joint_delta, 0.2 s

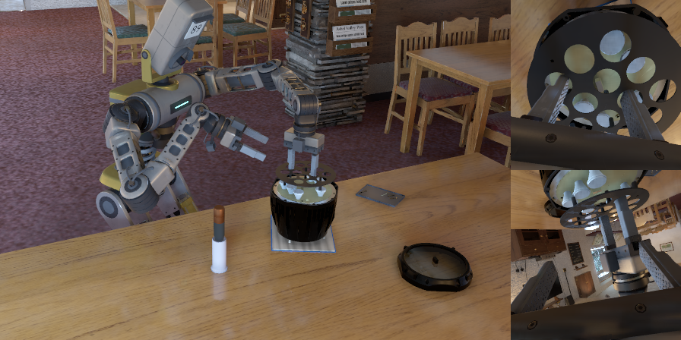R joints 62 42 -47 138 39 -83 -126, 453 -80 299, 81 39 -44, -41 91 6, 100. L joints 107 1 -108 52 114 -87 135, 546 8 213, 1 0 -100, 100 -5 1, 64. Torso joints 349. Base. Camera 1178 -1481 991, -42 79 -44, 88 48 2

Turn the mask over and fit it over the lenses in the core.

R507490480503468491491500 L500500500501500501500490 B500500500
